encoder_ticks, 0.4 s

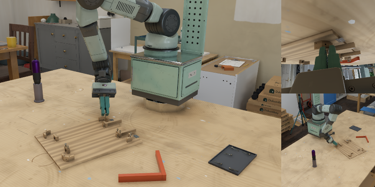R joints 16 66 -23 138 113 71 -22, 305 -96 41, 48 49 -73, -76 64 -7, 6. Camera 1094 614 485, -78 -53 -33, -57 82 2
2234,2804,1781,3622,3337,2858,1794,6

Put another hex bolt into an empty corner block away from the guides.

2236,2808,1783,3618,3339,2859,1793,0
